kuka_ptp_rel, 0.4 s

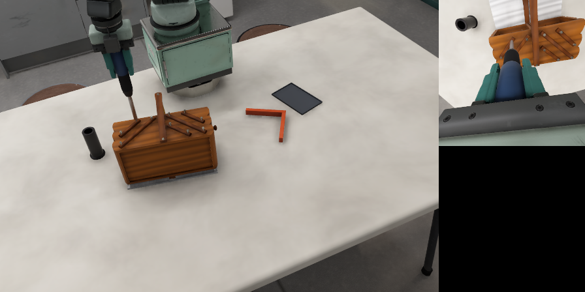R joints 20 13 -19 116 5 51 -29, 315 -266 333, 0 0 -100, 22 97 0, 34. Camera 1240 -337 920, -67 22 -70, 39 92 -8

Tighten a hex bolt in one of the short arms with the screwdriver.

PTP_REL {A1 0.09, A2 0.54, A3 0.09, A4 0.65, A5 0.27, A6 -1.14, A7 -0.22}
GRIP(1.0)
